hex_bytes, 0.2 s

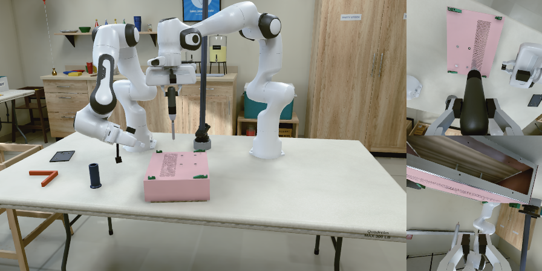R -267 443 1326, 89 43 16, -28 24 93, 12. L -130 224 1319, 1 100 -3, -98 1 -18, 32. Camera 617, 0 29 96, 100 1 0

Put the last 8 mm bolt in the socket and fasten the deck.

8DA9456DB7B2901696D3E6F777490C800800800FED
